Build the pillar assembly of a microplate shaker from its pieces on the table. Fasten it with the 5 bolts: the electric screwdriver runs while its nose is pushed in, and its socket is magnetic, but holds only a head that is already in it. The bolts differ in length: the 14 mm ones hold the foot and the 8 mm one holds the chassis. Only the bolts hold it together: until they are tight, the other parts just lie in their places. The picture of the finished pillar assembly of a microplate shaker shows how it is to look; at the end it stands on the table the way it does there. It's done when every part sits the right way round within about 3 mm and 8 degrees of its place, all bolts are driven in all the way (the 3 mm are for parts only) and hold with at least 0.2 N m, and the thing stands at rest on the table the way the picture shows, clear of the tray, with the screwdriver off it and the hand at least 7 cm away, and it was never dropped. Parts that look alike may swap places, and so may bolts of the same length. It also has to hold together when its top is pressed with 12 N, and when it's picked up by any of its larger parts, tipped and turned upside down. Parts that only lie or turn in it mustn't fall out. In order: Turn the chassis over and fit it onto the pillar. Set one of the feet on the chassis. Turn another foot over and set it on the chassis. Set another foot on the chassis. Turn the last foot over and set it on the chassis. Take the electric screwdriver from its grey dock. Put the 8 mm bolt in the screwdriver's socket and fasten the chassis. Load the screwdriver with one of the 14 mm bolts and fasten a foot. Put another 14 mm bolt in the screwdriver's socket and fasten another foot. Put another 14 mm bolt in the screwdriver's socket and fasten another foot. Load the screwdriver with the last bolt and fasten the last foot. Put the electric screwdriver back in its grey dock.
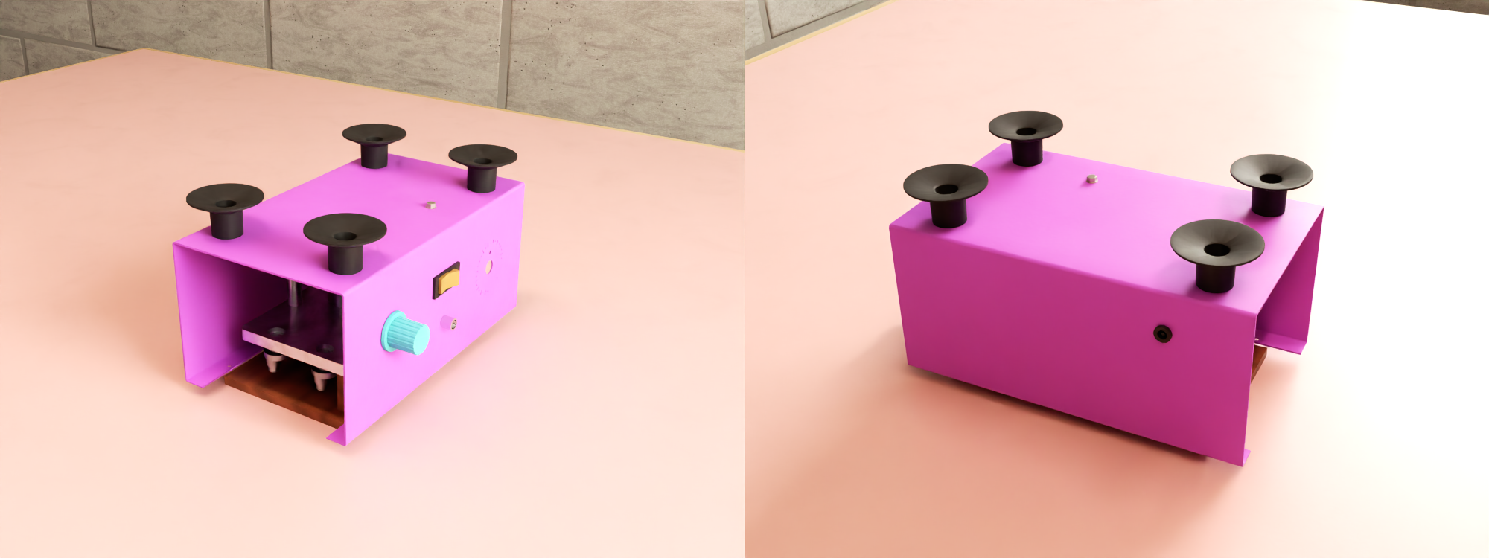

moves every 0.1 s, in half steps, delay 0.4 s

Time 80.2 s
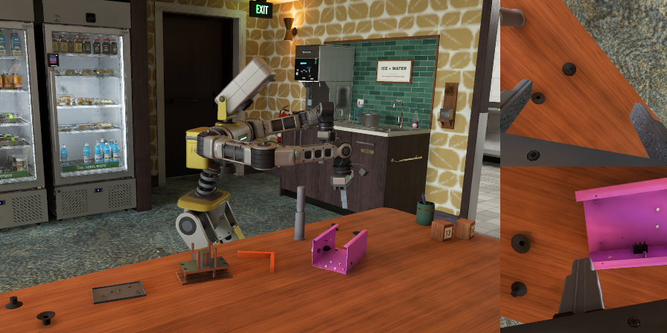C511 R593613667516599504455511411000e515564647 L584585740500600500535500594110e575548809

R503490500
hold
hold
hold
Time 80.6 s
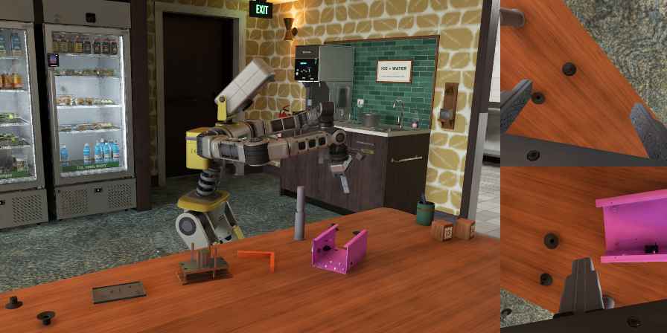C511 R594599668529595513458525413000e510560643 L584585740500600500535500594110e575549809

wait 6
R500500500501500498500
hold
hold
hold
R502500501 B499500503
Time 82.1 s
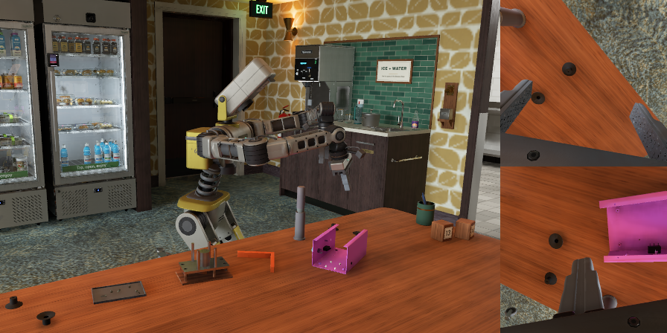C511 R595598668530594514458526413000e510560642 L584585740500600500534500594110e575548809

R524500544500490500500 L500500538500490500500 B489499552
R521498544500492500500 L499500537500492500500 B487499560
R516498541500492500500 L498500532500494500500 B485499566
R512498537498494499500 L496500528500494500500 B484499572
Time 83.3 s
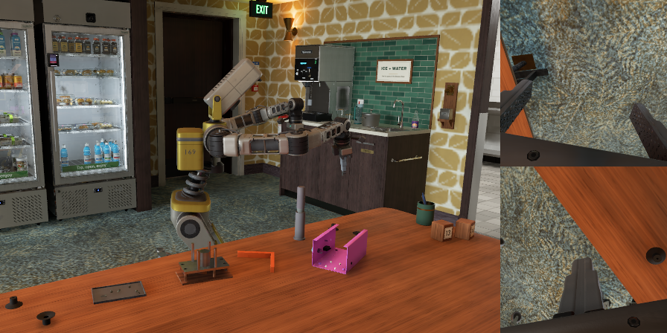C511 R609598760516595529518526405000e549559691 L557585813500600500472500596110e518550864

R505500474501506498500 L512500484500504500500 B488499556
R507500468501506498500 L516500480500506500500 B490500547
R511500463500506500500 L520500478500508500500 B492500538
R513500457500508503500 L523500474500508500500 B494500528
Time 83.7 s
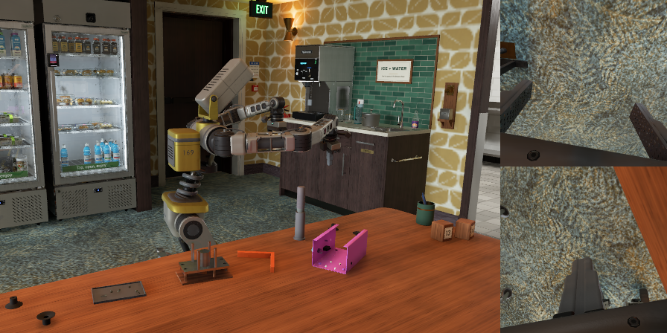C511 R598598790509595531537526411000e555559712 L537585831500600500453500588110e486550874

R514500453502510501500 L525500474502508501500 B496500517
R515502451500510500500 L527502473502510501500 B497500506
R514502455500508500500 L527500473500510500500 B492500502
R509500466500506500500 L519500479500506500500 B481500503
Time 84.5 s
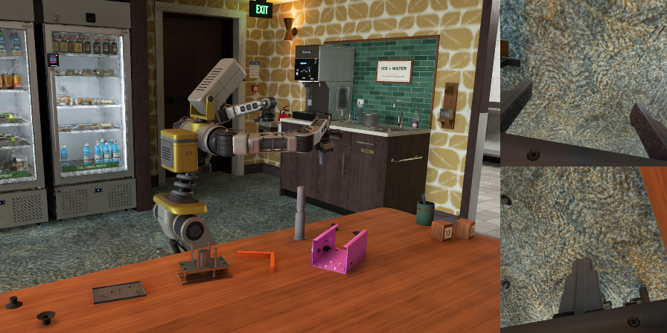C511 R592599795508594532541526413000e557560713 L529585832499600500448499586110e469549869

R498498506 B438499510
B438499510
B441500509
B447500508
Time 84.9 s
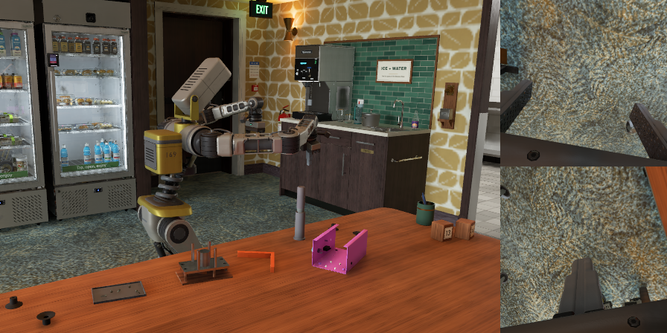C511 R576598787508594532542526413000e542560705 L512585824499600501448499585110e453549859

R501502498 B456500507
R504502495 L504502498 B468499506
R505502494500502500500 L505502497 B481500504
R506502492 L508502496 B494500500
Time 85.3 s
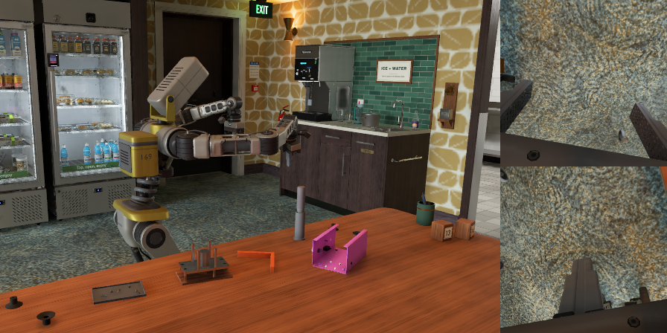C511 R549598776507594533545526415000e521560695 L484585811500600501445499583110e426549846

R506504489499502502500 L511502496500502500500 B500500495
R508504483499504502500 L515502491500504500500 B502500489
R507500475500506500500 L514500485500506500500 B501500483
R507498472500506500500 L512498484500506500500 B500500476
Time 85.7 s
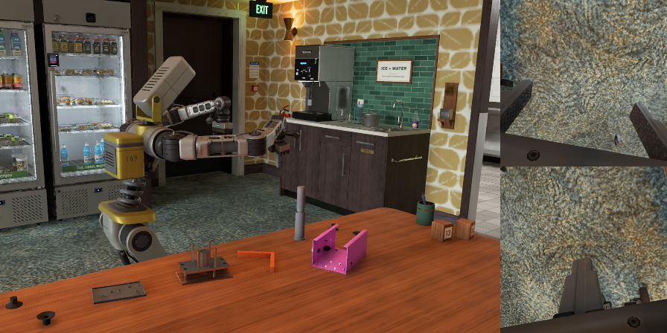C511 R538598771507594533546526415000e509560687 L473585804500600501444499583110e412549838

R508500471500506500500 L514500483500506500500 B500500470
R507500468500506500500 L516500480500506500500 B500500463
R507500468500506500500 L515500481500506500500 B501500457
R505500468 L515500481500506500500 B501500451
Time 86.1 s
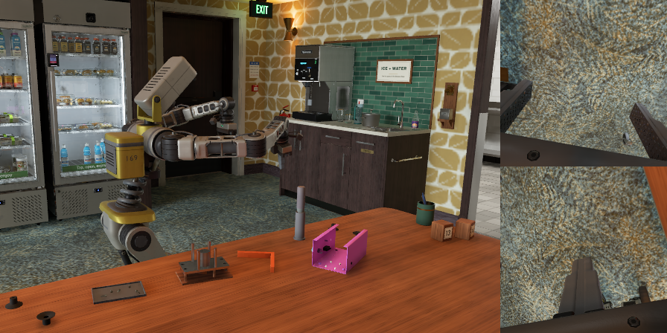C511 R542598761509594532540526412000e508560681 L479585799500600500450500586110e418549836

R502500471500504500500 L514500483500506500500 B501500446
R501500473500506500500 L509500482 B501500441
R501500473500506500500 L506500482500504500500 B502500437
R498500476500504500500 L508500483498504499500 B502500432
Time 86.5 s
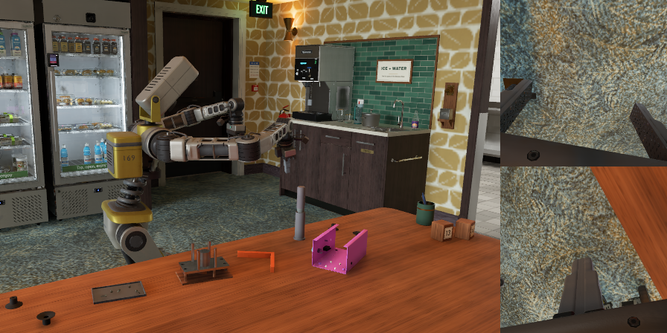C511 R546598737514594530525526407000e502561663 L490585785500600500464499593110e434549829

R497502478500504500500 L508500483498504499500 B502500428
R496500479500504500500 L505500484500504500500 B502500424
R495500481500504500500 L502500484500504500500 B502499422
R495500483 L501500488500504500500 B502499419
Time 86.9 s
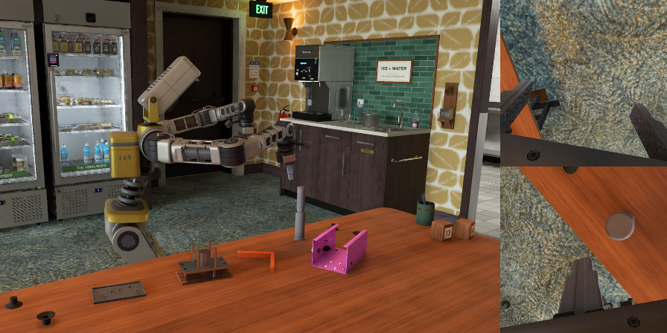C511 R546598708519594527507526404000e489561641 L501585766500600500482499598110e454548817

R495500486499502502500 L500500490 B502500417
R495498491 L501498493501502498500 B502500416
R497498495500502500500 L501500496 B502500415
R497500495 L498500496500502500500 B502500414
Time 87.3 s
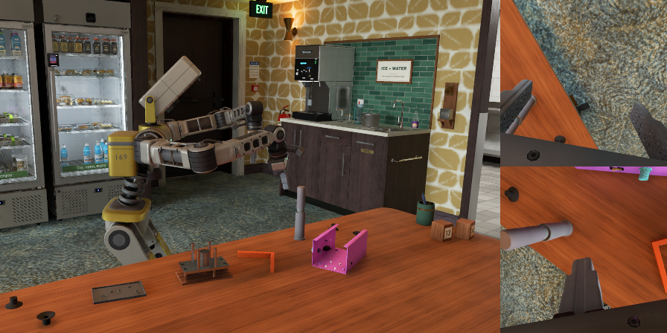C511 R538598670526594521483526405000e466561619 L509585737500600500508500600110e475548798

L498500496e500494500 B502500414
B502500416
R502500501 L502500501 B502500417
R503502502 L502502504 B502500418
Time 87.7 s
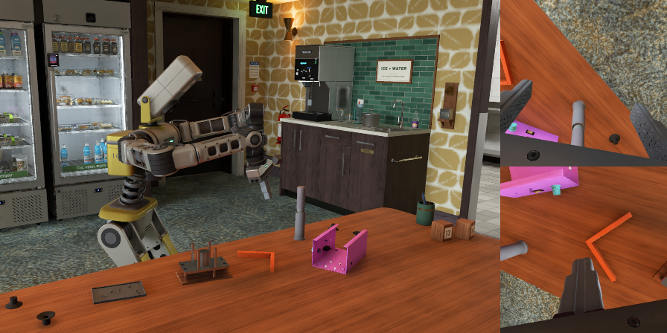C511 R517598630531594513455526414000e437561604 L509585703500600501537499593110e492548774

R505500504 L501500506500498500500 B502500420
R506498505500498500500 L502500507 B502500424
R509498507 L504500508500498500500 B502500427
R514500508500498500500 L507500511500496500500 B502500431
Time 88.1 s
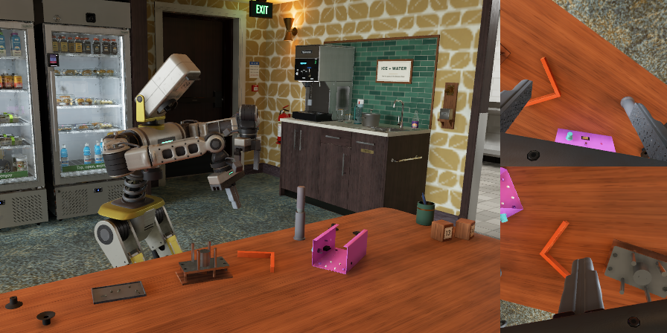C511 R490598602533594505435526428000e405561597 L501585675500600501560500580110e503547748

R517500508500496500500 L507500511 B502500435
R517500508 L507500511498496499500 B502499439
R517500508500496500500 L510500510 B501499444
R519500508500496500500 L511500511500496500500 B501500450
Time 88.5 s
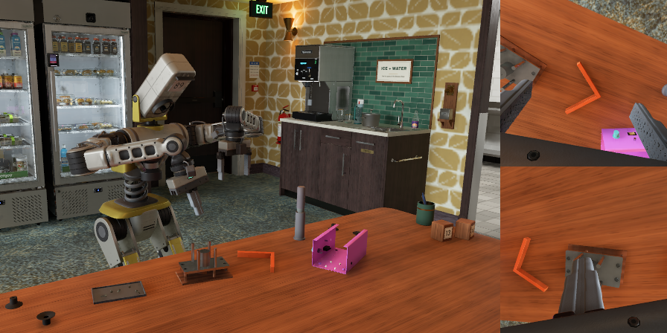C511 R466598586533594498423526442000e378561598 L490585656500600501574499567110e507547724

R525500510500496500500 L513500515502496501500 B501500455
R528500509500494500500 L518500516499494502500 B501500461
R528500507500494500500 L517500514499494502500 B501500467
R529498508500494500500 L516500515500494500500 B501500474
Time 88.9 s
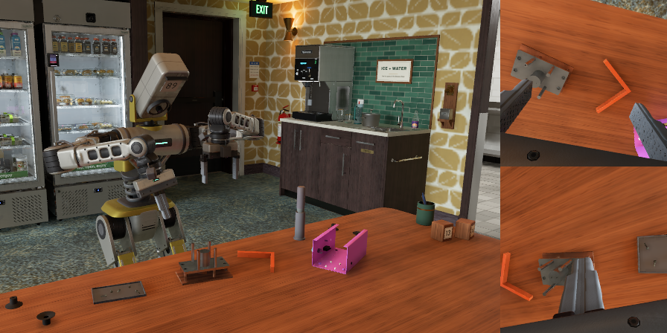C511 R441598576532594493414526456000e359561603 L477585640501600500584499554110e507547705

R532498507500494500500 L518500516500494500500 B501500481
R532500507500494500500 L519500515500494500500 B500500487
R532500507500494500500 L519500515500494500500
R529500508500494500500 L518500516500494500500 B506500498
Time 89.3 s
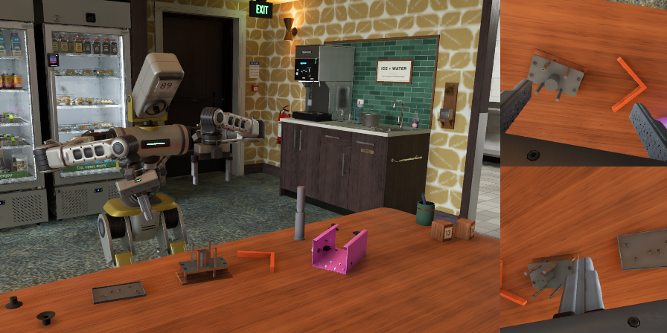C511 R431598573532594491411526463000e350561607 L471585634500600500588500548110e507548695

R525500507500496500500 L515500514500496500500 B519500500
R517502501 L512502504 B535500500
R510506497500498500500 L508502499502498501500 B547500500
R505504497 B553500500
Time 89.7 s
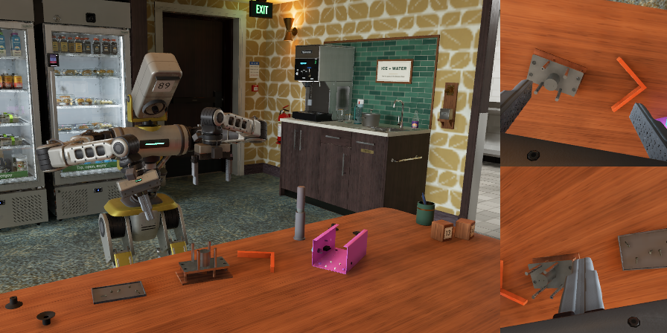C511 R433598573532594491412526461000e351560609 L472585635500600500587500549110e509548694

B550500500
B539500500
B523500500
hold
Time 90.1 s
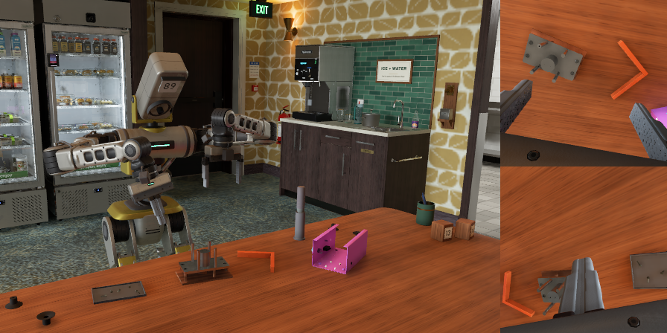C511 R444598560532594491412526460000e361560597 L483585623500600500586500550110e518549685

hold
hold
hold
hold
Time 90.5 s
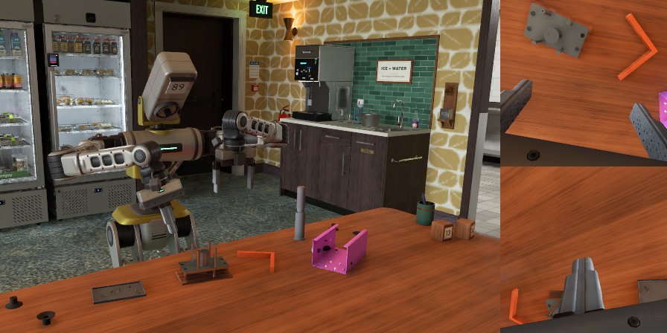C511 R452599547532594492412526460000e370560583 L490585610499600500586500551110e527549670

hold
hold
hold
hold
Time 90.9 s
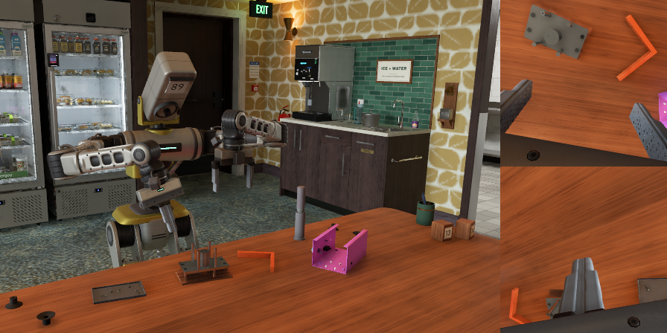C511 R452598548532594492412526460000e370560583 L490585611500600500586500551110e527549670

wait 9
L505502504500496500497
L517508511500486500500e511490519
L532516517500476500496
L546518523500470500500e523496538
L552522525501466498495
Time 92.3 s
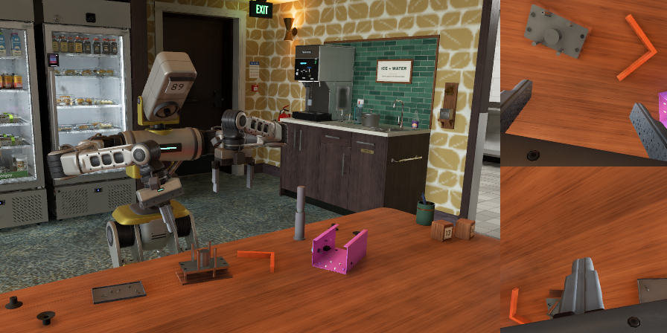C511 R452598548532594492412526460000e370560583 L490585611500600500586500551109e527549670

L554522525500462497500
L554524525500462497496
L554522525500464500500
L554520525500464500495
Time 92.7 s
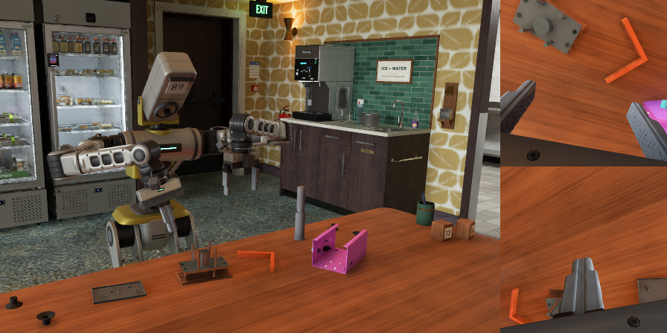C511 R452598548532594492412526460000e370560583 L498588615500600500575500566098e530548676

L553520523501464498500
L550520524501464498496
L552520525500464497500
L553520526500464497495
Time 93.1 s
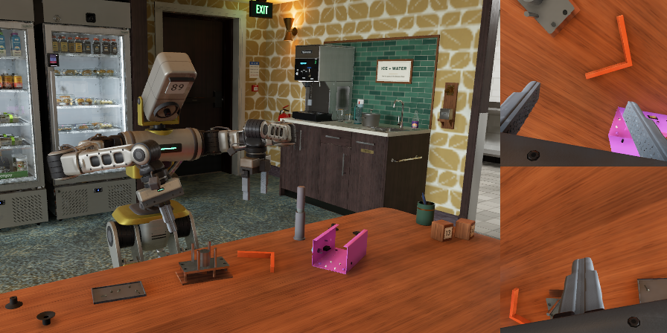C511 R452598548532594492412526460000e370560583 L508593620501600500557499582094e535550685

L552520525500462500500
L552522525500462500496
L552524525501464498500
L554524525500464497495
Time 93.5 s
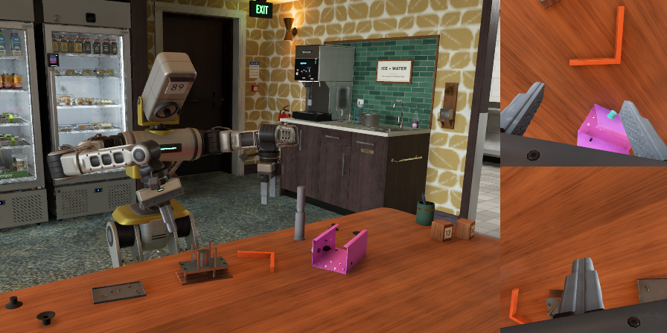C511 R452598548532594492412526460000e370561583 L521598626502600501529499596080e539553693

L554522525500464497500
L553522526501464498496e505502529
L550522527500464500500
L552522525498462499495
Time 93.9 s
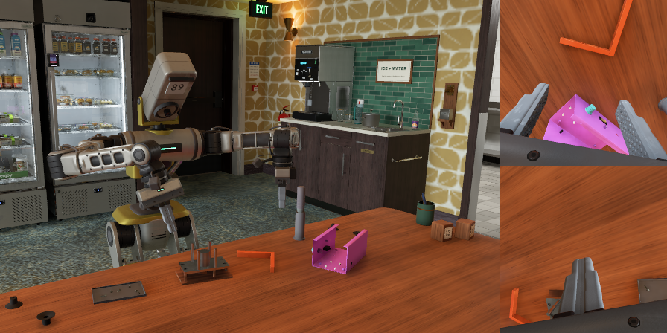C511 R452598548532594492412526460000e370561583 L530602630502600502505498600076e541556700

L552524525500462497500
L552522525501464498496
L553522526501464498500
L550522527500464497496
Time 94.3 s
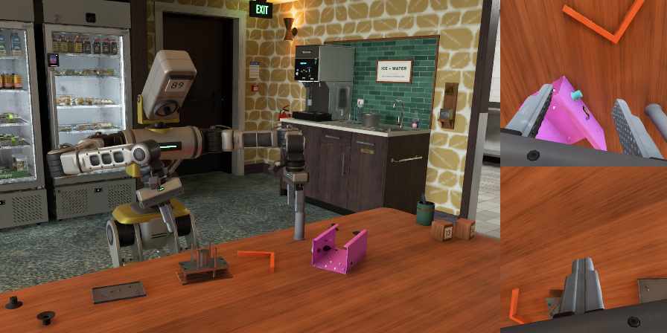C511 R452598548532594491412526460000e370559583 L542606636503600502478498598067e542557707

L550522527498464499500
L552520525498464499495
L553520523501464498500
L550518524501464498496
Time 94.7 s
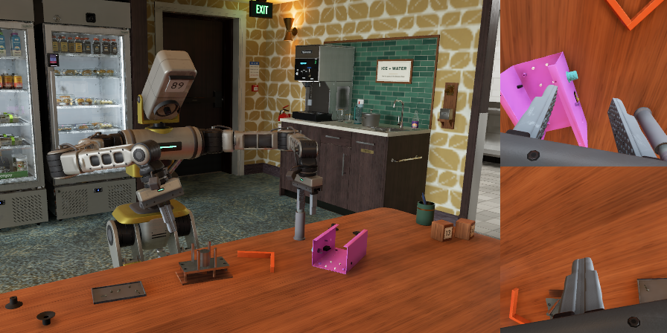C511 R452598548532594492412526460000e370560583 L555612642503600503449499586054e542559711

L545518520500468497500
L539516518500474497500
L527512514500480500500
L517506508500488500500
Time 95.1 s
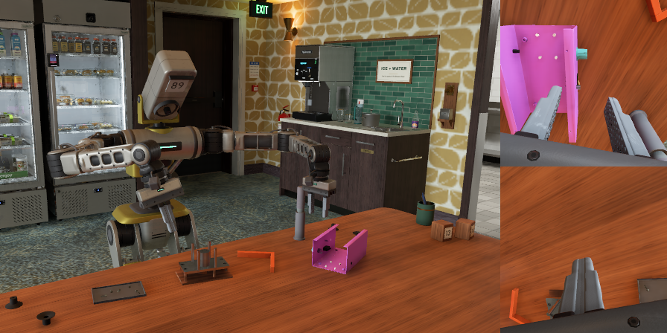C511 R452598548532594492412526460000e370560583 L566617647503600504428499569045e543561714

L506502502
L500500500500500500503
L498500499500500500500
L500500500500500500496
